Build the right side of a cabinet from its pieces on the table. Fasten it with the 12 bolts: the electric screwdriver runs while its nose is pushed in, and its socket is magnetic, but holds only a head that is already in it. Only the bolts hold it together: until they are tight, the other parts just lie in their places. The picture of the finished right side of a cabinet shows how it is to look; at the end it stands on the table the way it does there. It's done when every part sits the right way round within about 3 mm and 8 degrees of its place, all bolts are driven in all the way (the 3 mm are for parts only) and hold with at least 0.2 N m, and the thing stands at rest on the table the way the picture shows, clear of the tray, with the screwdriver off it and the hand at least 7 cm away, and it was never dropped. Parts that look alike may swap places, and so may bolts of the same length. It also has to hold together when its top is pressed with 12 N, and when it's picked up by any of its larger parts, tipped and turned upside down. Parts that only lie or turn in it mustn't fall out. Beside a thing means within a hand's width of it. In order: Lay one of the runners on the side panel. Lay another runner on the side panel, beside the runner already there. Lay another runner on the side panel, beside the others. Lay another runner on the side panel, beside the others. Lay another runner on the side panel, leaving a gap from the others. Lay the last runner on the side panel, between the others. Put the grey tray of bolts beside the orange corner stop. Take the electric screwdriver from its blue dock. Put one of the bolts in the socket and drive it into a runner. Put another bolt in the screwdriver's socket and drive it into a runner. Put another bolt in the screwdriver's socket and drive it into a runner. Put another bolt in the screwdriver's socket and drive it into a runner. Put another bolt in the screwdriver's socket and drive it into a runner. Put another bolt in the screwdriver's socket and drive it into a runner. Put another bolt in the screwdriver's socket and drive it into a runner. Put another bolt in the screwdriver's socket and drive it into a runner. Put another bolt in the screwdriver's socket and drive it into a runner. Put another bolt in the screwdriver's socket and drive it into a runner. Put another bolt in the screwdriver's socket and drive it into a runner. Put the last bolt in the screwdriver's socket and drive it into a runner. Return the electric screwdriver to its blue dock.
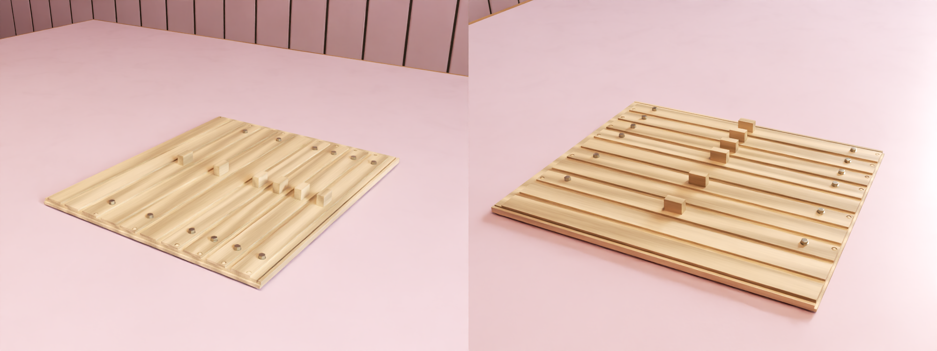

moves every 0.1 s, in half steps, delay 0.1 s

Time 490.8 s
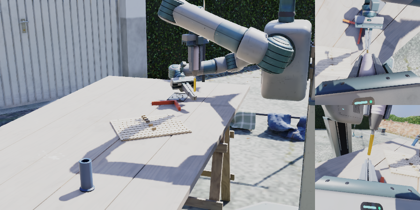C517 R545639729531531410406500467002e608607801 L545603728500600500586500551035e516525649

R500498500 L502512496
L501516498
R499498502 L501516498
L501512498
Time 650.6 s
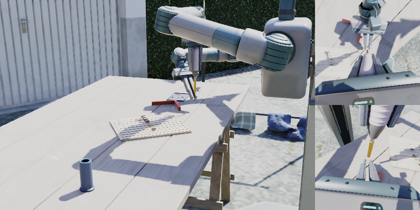C517 R544639730525567430406500467010e608594806 L545604728500600501586499551035e512535650

hold
hold
hold
hold
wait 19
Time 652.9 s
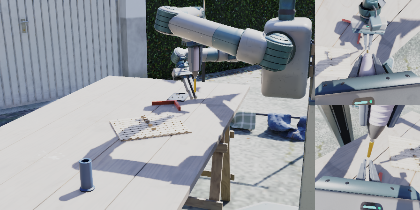C517 R544639730525567430406500467010e608594806 L545604728500600501586499551035e512535650

hold
hold
hold
hold
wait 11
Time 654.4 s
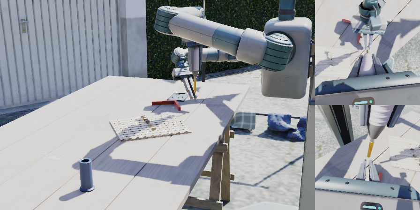C517 R544639730525567430406500467010e608594806 L545604728500600501586499551035e512535650

hold
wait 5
R500498500 L501494498
R498498504 L501492498
R496498516502500501500 L496488496
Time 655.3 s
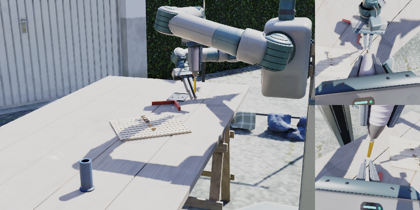C517 R544639730525567430406500467010e608594806 L545604728500600501586499551035e512535650

R492498530 L487482489
R487500554509504496500 L467484477
R483502574520510487503 L445490462
R481508598539520475500 L420502445
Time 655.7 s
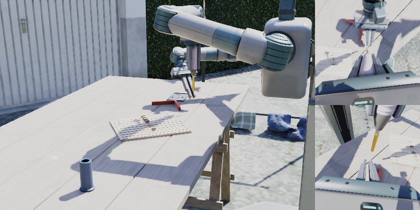C517 R543639737524568431405502468010e608594806 L542602726500600501586500551035e511534648

R480514613558532464497 L400510432
R479518623573542460500 L390516425
R482516630582550460500 L389518423
R485514633587554465500 L390518421
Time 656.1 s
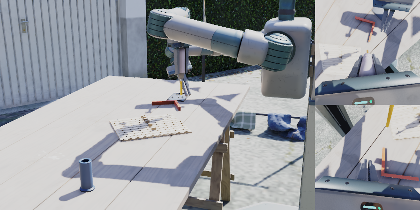C517 R539642756528582451404528491006e604586806 L525604716501600501586499551035e504537635

R486512636588558470500e460446491 L389516423e474518413
R484514635590560480500 L386516423
R484514635591562487500 L388516424
R486514632589560497500 L391518423
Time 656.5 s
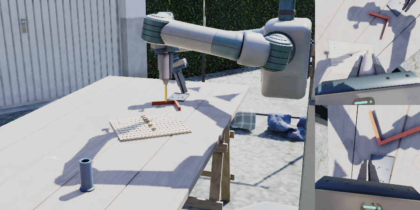C517 R536645779532594486415535540006e598577805 L506608703501600501586499551035e499540619

R487512625584556502500 L391518423
R489512604569544505500 L391518423
R489514575551532505500 L390518425
R496514545531518504500 L391518423
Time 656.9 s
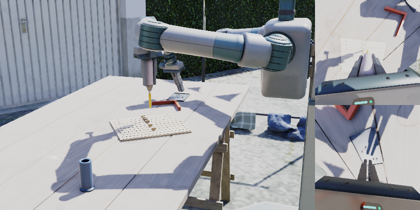C517 R533647799533593518433509574006e594574804 L487612690501600501586499551035e497545606

R498514521516508504500 L390516421
R501510507 L393516422
R502506501 L401516426
L420520440
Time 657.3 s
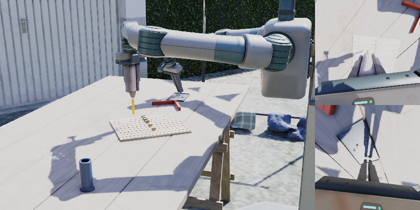C517 R532650803532591525438500578006e593575803 L469615677501600501586499551035e496548597

R502500496 L441520457
L464518473
L484512488
L496508496499500502500
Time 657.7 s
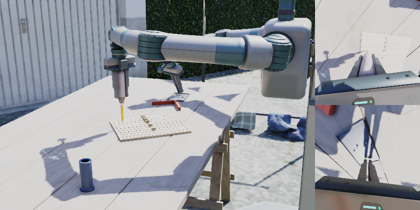C517 R532650803532591526438500578006e594575803 L459619670501600501586499551035e496551593

hold
L503500499
hold
hold
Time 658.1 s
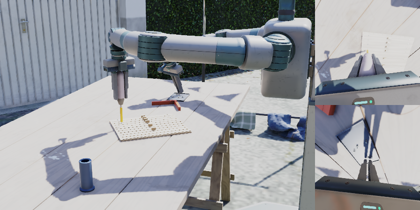C517 R533650803532591525437500578006e594575803 L458621670500600500586500551035e496552593

L503496499
hold
hold
hold
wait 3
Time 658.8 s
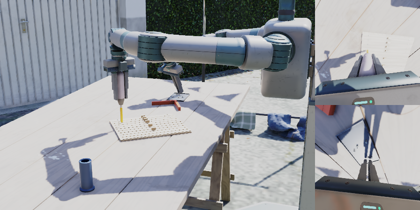C517 R532650803532591525437500578006e594575803 L458621670500600500586500551035e496552593

hold
hold
hold
hold
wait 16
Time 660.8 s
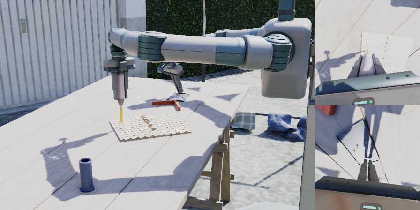C517 R533650803532591525437500578006e594575803 L458621670500600500586500551035e496552593

hold
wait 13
R502500501e493496496 L500498500
R502504501 L498500504
R502508501 L496504507
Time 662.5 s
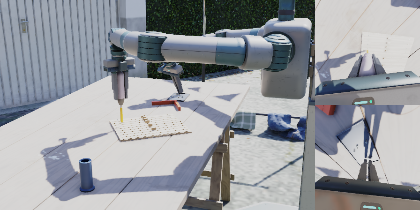C517 R533650803532591525437500578006e594575803 L458621670500600500586500551035e496552593

R502512501 L496506509
R502510501 L496508507
R502508501 L498508504
L499506502
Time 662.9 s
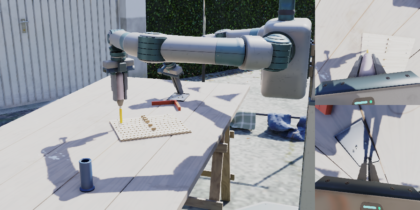C517 R532652803532591525438500578006e593576803 L457622671500600500586500551035e496553595

L500504500e500500509
hold
hold
hold
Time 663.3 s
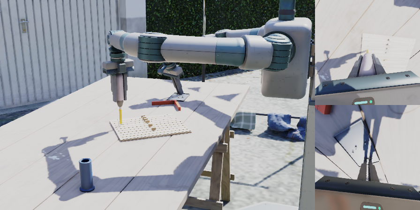C517 R533653804532591526438500578007e593576803 L457623672500600500586500551035e496553596

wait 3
L503502499
hold
hold
L501500498
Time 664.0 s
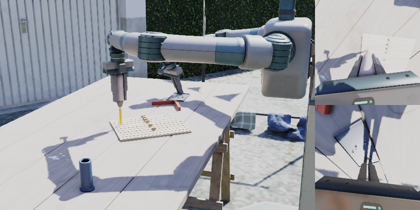C517 R533653804532591526438500578006e593576803 L457623672500600500586500551035e496553596

L499498497
L500496496
L503496495
L504498496
